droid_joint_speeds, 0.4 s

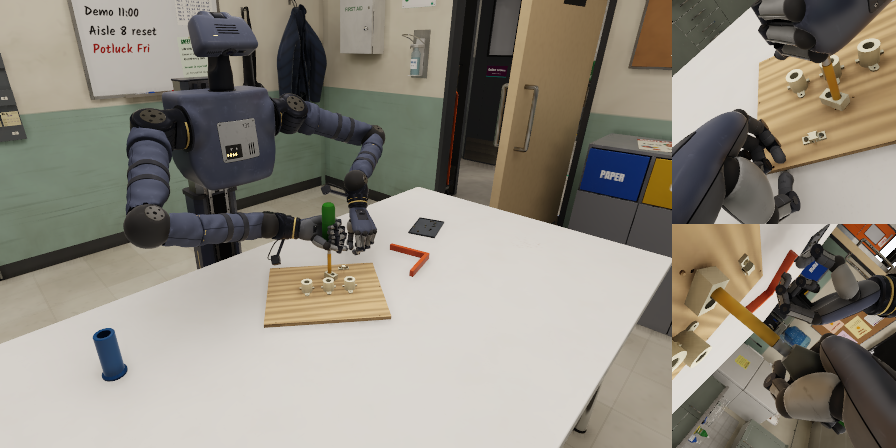R joints 63 28 -106 114 -37 -45 8, 505 69 134, 98 19 -8, -20 97 -15, 0, tips 37 65 102, 19 34 73, 5 33 73, -9 29 69, -21 28 68. L joints 45 65 -77 125 38 -44 51, 423 174 40, -7 -16 -99, -91 41 0, 4, tips 18 -33 106, 18 -61 108, 6 -44 74, -10 -40 66, -21 -39 59. Torso joints 668. Camera 1186 -616 624, -66 63 -41, 69 73 0

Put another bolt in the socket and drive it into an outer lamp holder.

[-0.02, 0.00, 0.00, -0.01, -0.03, 0.00, 0.01, 1.00, 0.002, 0.001, -0.003, 0.000, 0.000, 0.000, 0.000, 0.000, 0.000, 0.000, 0.000, 0.000, 0.000, 0.000, 0.000, 0.00, 0.00, 0.00, 0.00, 0.00, 0.00, 0.00, 0.96, 0.000, 0.000, 0.000, 0.000, 0.000, 0.000, 0.000, 0.000, 0.000, 0.000, 0.000, 0.000, 0.000, 0.000, 0.000, -0.001]
